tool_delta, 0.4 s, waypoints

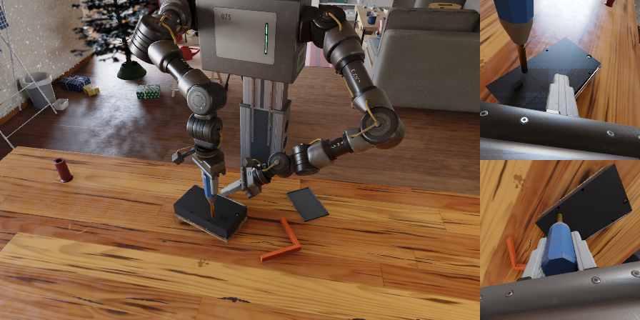R -99 691 751, 0 100 0, -58 0 82, 34. L -60 778 816, -87 50 -4, -4 0 100, 0. Base. Camera 892, -1 62 78, 100 2 0

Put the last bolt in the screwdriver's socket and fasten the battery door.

R500500504500500500466 L500499500500500500500 B500500500
